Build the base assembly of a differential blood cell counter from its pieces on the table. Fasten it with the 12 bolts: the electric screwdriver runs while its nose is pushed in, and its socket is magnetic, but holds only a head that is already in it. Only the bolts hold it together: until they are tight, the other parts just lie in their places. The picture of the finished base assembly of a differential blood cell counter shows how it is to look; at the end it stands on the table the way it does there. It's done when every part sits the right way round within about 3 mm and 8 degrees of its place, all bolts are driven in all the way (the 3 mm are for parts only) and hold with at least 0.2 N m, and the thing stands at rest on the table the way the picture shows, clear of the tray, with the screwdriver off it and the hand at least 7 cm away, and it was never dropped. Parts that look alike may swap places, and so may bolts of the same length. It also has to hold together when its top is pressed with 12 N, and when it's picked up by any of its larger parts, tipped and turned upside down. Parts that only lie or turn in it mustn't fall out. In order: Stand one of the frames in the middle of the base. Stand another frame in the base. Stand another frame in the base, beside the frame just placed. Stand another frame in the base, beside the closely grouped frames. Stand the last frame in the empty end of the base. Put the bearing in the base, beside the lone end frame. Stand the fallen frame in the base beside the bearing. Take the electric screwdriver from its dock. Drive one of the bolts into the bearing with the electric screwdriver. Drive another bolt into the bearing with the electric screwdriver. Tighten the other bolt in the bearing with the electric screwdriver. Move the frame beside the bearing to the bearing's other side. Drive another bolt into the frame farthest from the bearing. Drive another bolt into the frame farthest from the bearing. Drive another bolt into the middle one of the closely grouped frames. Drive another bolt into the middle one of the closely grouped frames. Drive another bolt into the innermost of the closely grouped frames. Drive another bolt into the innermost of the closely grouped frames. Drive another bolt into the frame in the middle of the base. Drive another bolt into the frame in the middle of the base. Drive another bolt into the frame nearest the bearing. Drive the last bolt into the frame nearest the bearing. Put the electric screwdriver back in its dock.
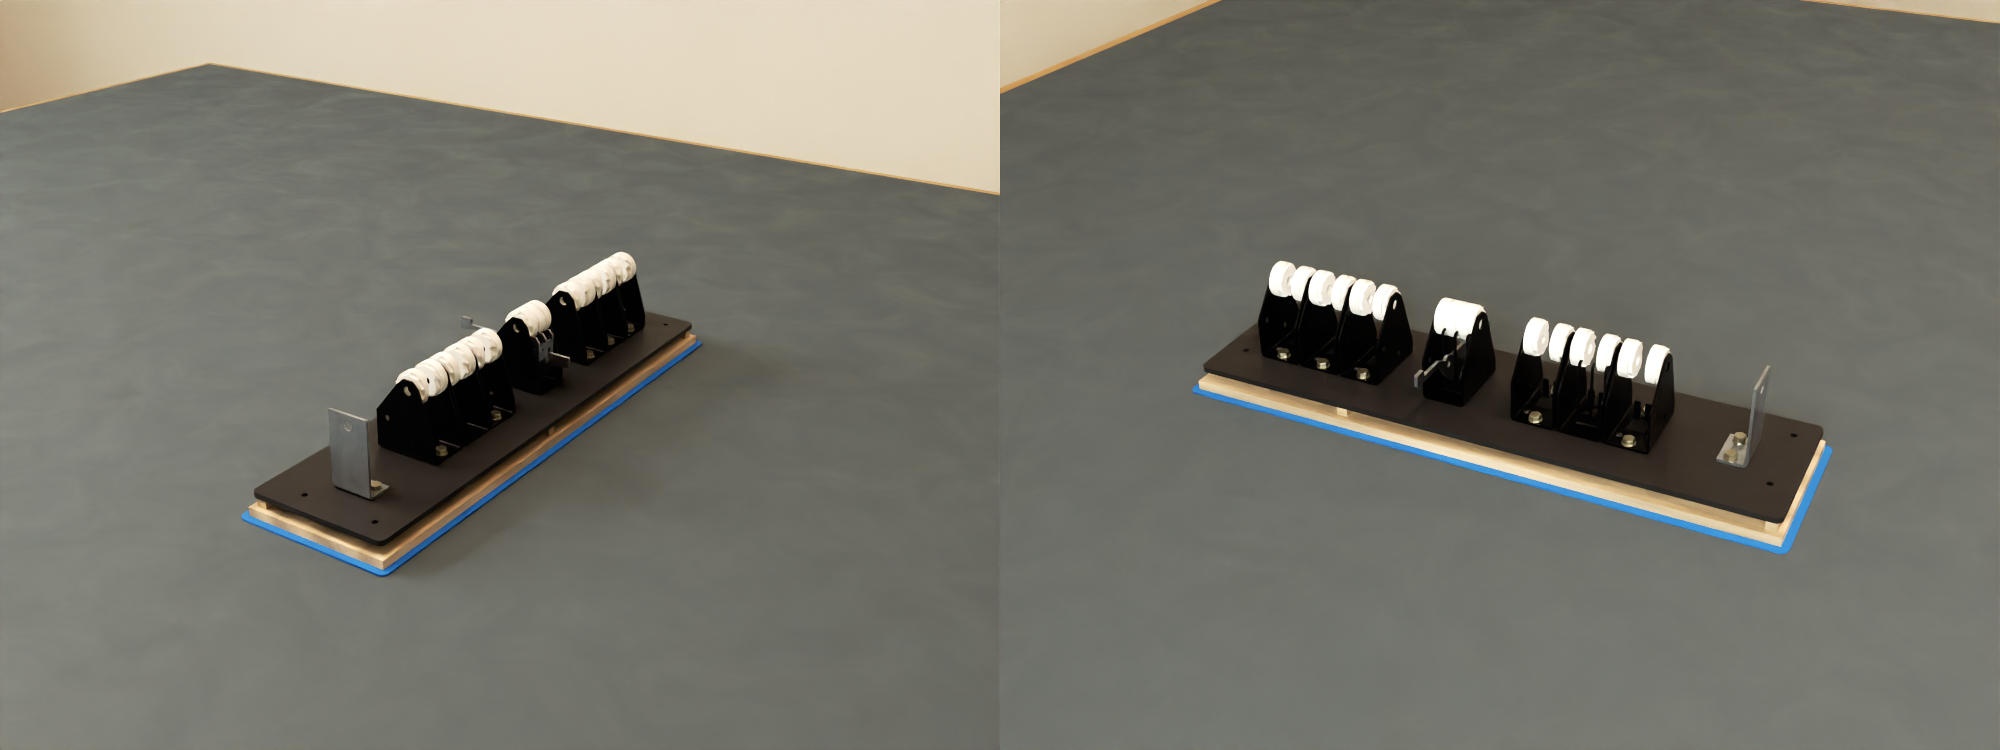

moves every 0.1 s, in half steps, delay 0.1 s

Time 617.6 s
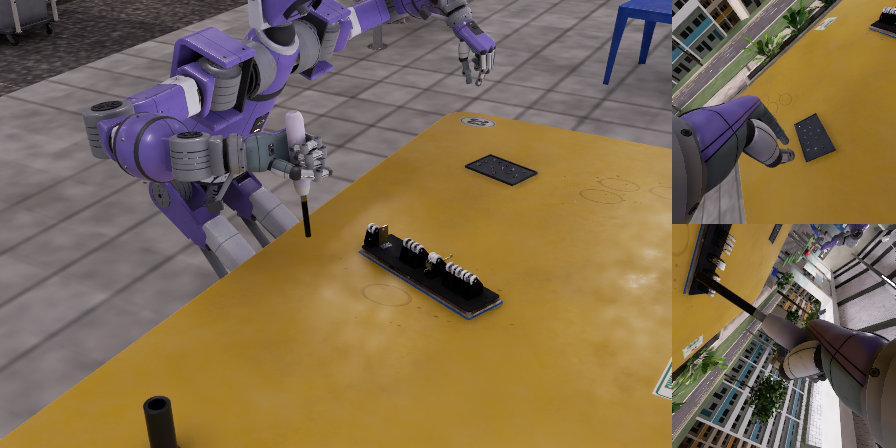C528 R493641565584500446554500584000t535563603i520538567m506537567r490534561e392646624 L578672752500600500426500568003t515466625i516440625m506456574r490460566e531646834

Rm499509491
hold
hold
hold
Rm500509491
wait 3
Rr499509491 Lt499504501i499494502
Lt499517502i498480503
Lt500533501i499465500
Lt500539498i499463497
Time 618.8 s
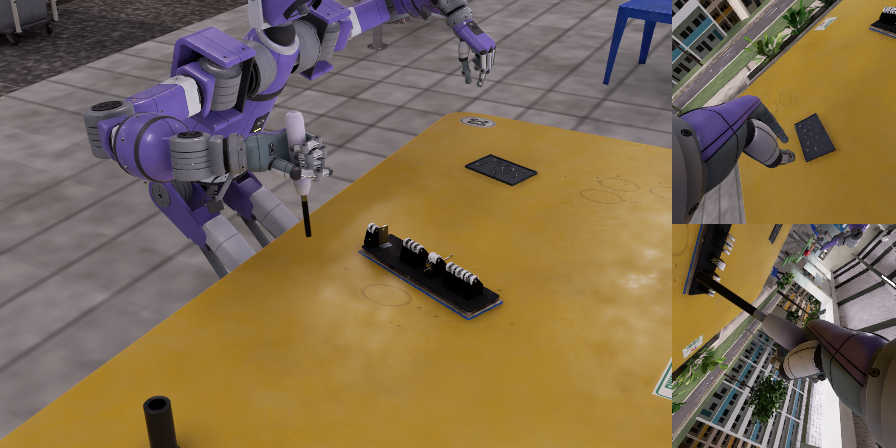C528 R493641565584500446554500584000t535563603i520538567m505537567r491534561e392646624 L578672752500600500427500568029t515482627i514420628m506456575r490460566e531646834

Lt501530496i501474495
hold
Rm500509491 Lt500506498i501496499
hold
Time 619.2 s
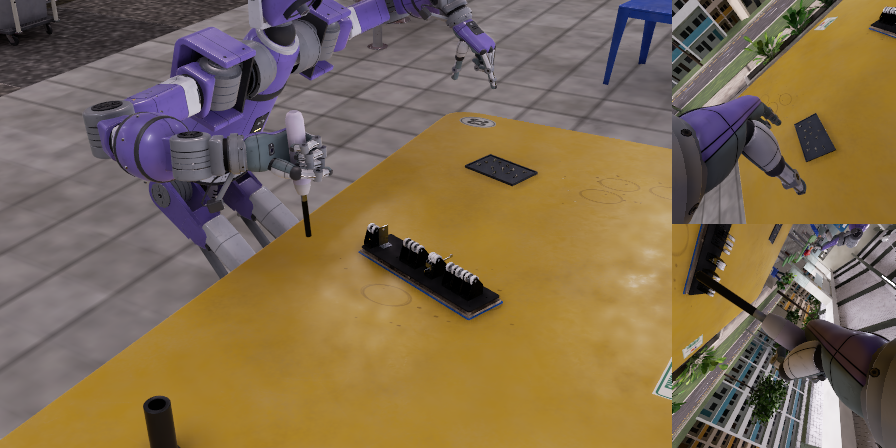C528 R493641565584500446554500584000t535563603i520538567m505537567r491534561e392646624 L578672752500600500427500568070t515511623i515395623m506456575r490460566e531646834

hold
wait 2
Lt500492502i500509502
Lt500486502i500514502
Lt500485500i499516497
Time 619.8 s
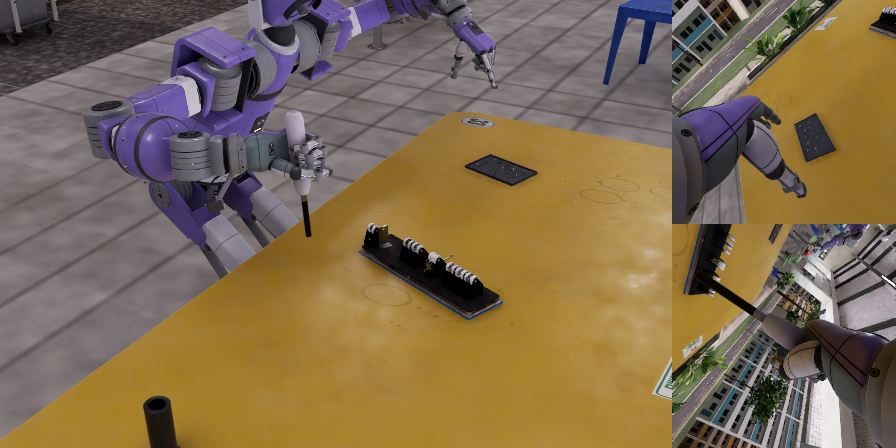C528 R493641565584500446554500584000t535563603i520538567m505537567r491534561e392646624 L578672752500600500426500568065t515508624i515400625m506456575r490460566e531646834

Lt500488495i500512492
Lt500490489i500511485
Lt501489484i501511486
Lt501490487i501510491
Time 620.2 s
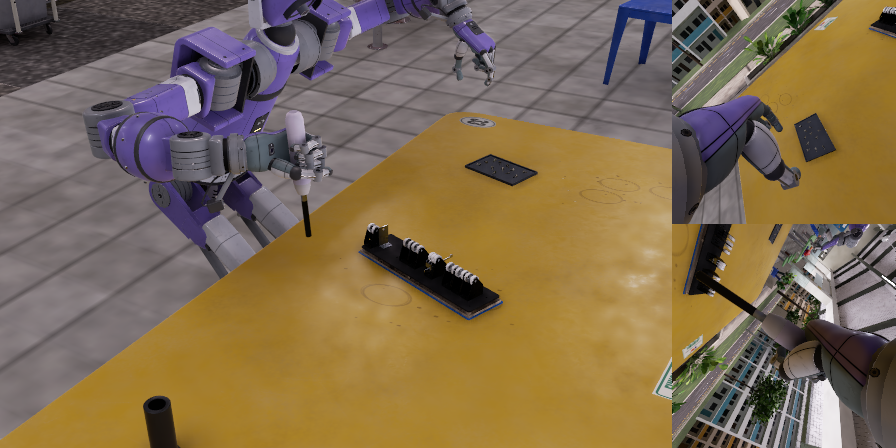C528 R493641565584500446554500584000t535563603i520538567m505537567r491534561e392646624 L578672752500600500426500568038t515490617i515419614m506456575r490460566e531646834

Lt501488492i502510497
Rr498509492 Lt501490497i501510499
Ri500509490 Lt501489499i501512500
Lt501492500i501510500
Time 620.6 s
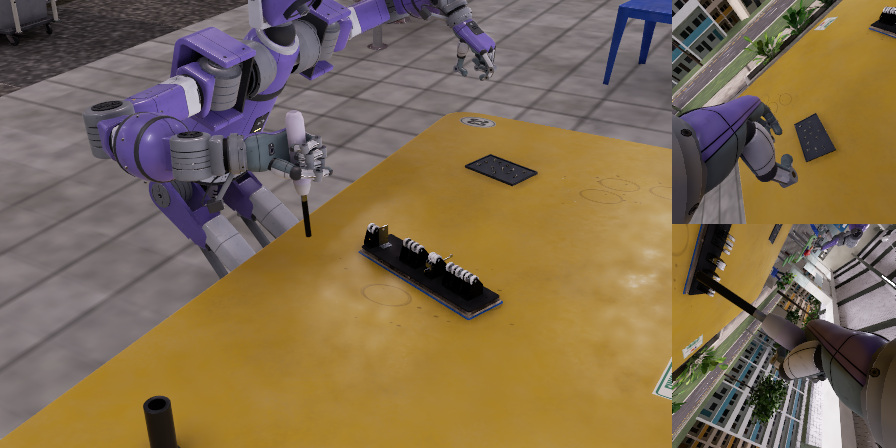C528 R493641565584500446554500584000t535563603i520538567m505537567r490534561e392646624 L578672752500600500427500568015t517475606i517434608m506456574r490460566e531646834

Li501505500
Lt500495500i500503500
Ri501509490r500509491
Lt500501498i501506497m500500499r500500499
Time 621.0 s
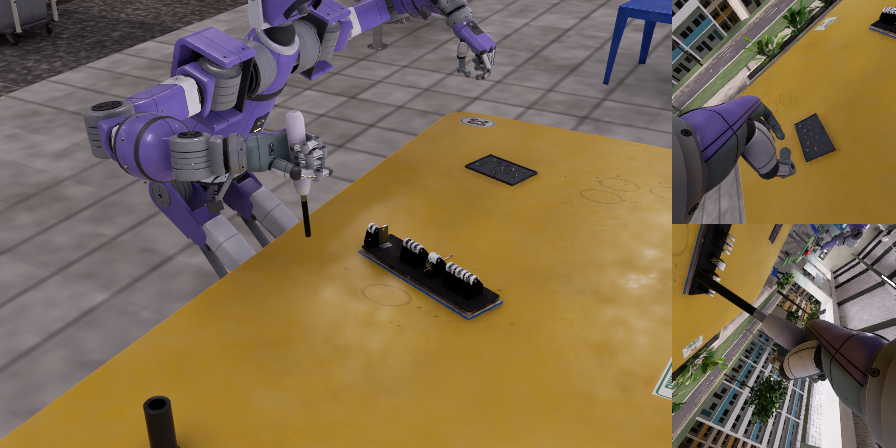C528 R493641565584500446554500584000t535563603i520538567m505537567r490534561e392646624 L578672752500600500427500568006t517469607i518439608m506456574r490460566e531646834

Lt501495496i502511494m500500497r500500497
Lt501489494i503514492
Li502509495m500500497r500500497
Lt499503503i498491505m500500502r500500503
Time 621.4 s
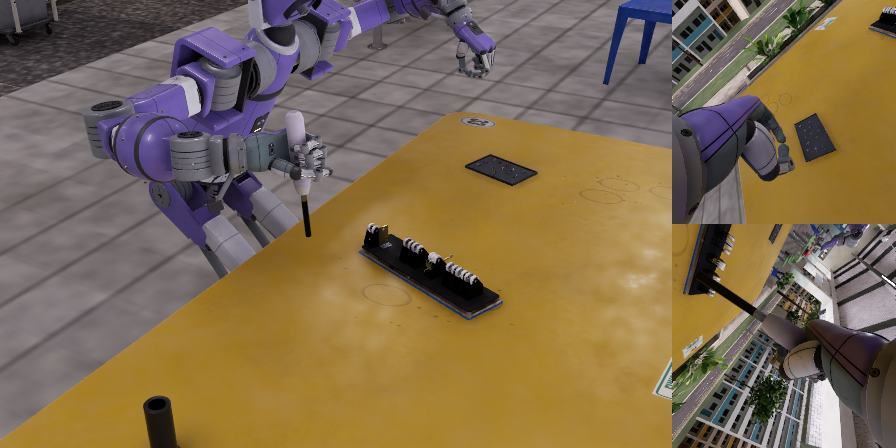C528 R493641565584500446554500584000t535563603i520538567m505537567r491534561e392646624 L578672752500600500427500568000t518462603i520450603m506456571r490460563e531646834

Lt499503503
Li498492504m500500503
Lt500501501
Lt500501501
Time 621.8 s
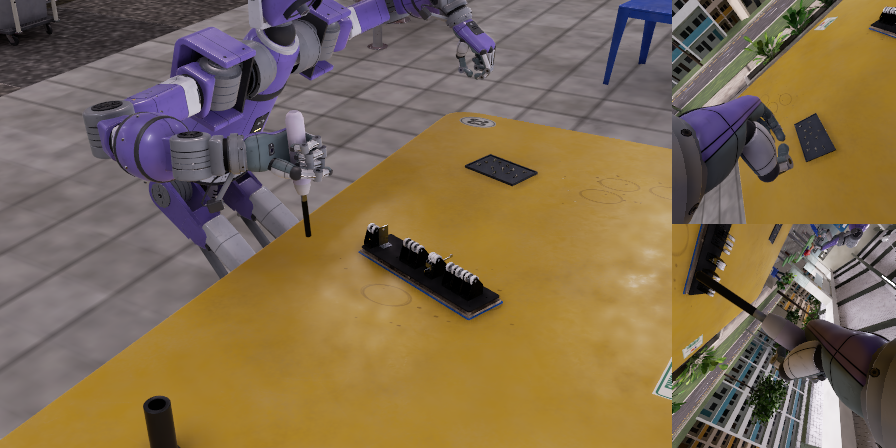C528 R493641565584500446554500584000t535563603i520538567m505537567r491534561e392646624 L578672752500600500427500568001t517465606i519441608m506456574r490460566e531646834

hold
hold
Ri501509490
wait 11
R507502509503500503500 L508508492502506499500
R516506520505498505500r499509491 L516518481502516501500
R533520538511498509500 L530534467505528503500
R548534553516496512500 L540546456507538502500
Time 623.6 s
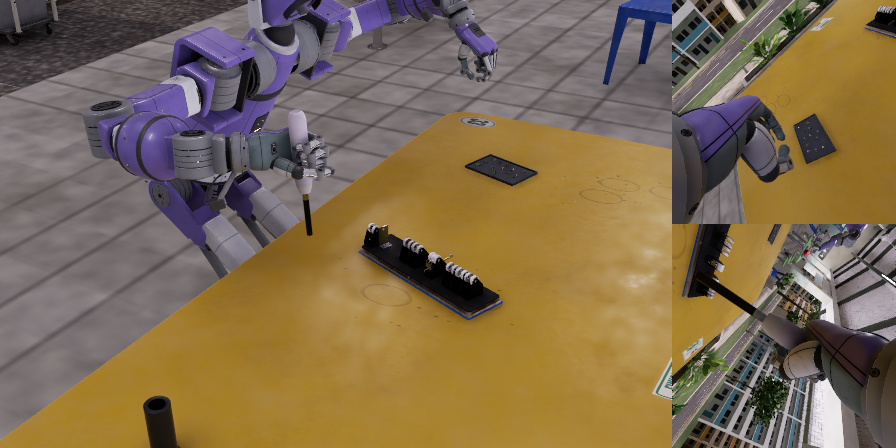C528 R495642568584503446554499584000t535563603i520538567m505537567r491534561e392646624 L580674749499600501432499573002t517466606i519441608m506456574r490460566e535649831

R555544564519496516500 L547556445507546502500
R557548565519494516500 L550558442504552501500
R557546565519494516500 L552558442502554501500
R557544565519494516500 L551558444500554500500
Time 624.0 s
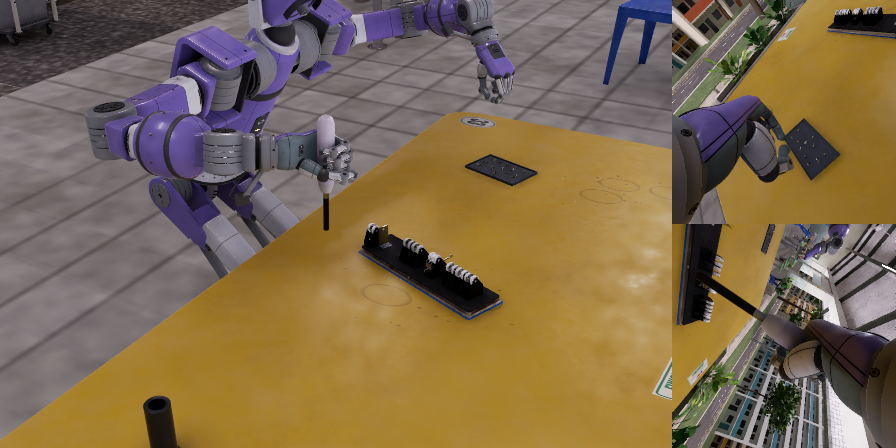C528 R507652580585518450551494586000t535563603i520538567m505537567r491534561e394648622 L590686738499600506460494592002t517466606i519441608m506456574r490460566e547657817

R557544565519496517500m501509491 L550560442498554501500
R560548568519494517500 L550562442496556501500
R560550568519494516500 L549558445494554500500
R559550569519494516500 L547552452491548498500
